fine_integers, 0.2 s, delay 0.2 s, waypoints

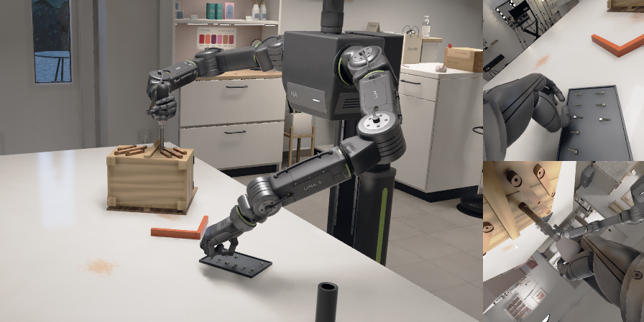R 530 -161 279, 79 59 -16, -62 76 -22, 0, tips 13 40 101, 17 46 104, 5 30 99, -11 39 103, -24 39 90. L 534 275 24, -11 -20 -97, -88 47 0, 3, tips 15 -28 90, 15 -51 91, 6 -37 62, -9 -34 55, -18 -33 50. Base. Camera 1152 1484 622, -47 -84 -26, -88 48 4
52954,-16132,27880,-7343,15792,3096,0,1303,4047,10130,1665,4614,10383,455,3025,9862,-1054,3909,10258,-2352,3934,9043,53350,27507,2450,15182,-25195,1736,332,1452,-2793,9026,1524,-5106,9128,564,-3664,6187,-865,-3360,5535,-1813,-3310,4992,0,0,0

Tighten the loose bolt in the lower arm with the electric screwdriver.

52947,-16150,27619,-7215,15746,3212,0,1667,5536,9436,1678,2820,9397,450,3056,9882,-1054,3903,10258,-2233,3692,8966,53360,27504,2414,15179,-25191,1739,377,1459,-2800,9026,1521,-5091,9128,561,-3683,6084,-867,-3352,5535,-1770,-3343,4925,-26,4,-1
